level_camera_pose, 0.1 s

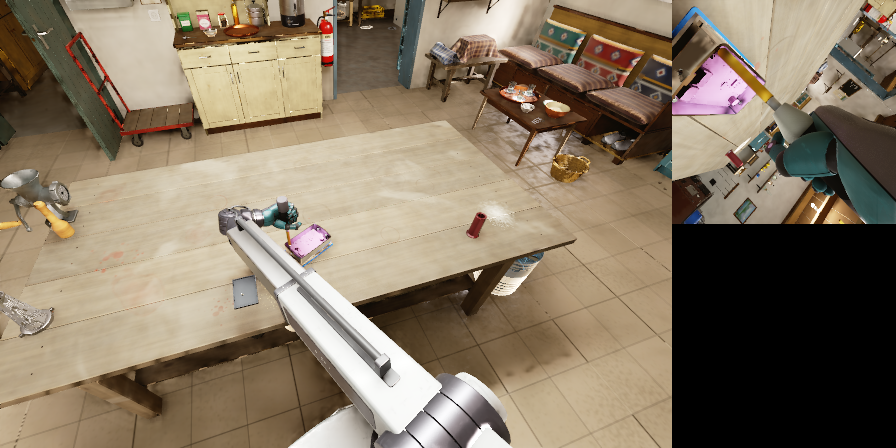R -112 738 694, 97 11 -20, 17 26 95, 0, tips 37 65 102, 19 31 75, 5 29 74, -8 25 71, -21 27 71. Base. Camera 904, 0 73 68, 100 0 0
R472684423597511480517526595000t500500500i500500500m500500500r500500500l500500500 B500500500

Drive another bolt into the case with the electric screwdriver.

R472685423597512480517526595000t498507496i500500480m500501494r499502481l503500475
